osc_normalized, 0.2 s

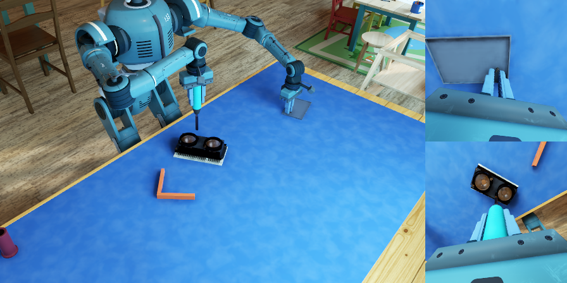R 379 -40 228, 1 0 -100, -36 -93 0, 34. L 505 413 15, 0 0 -100, 2 -100 0, 10. Base. Camera 1231 -883 1056, -51 56 -65, 73 68 2

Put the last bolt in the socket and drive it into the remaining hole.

[0.000, 0.000, 0.000, 0.000, 0.000, 0.000, 1.00, 0.000, 0.000, 0.000, 0.000, 0.000, 0.000, 0.85, 0.000, 0.000, 0.000]
